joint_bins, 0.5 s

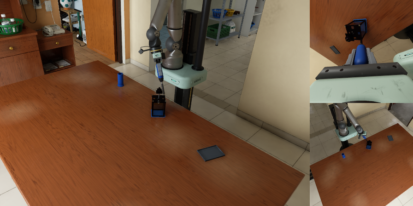R joints 33 2 54 135 32 38 -143, 356 194 229, 5 38 -92, -65 -69 -32, 31. Torso joints 498. Base. Camera 1305 1117 848, -60 -60 -53, -73 69 4

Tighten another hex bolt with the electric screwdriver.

137 128 137 128 128 129 129 49 122 128 128 128
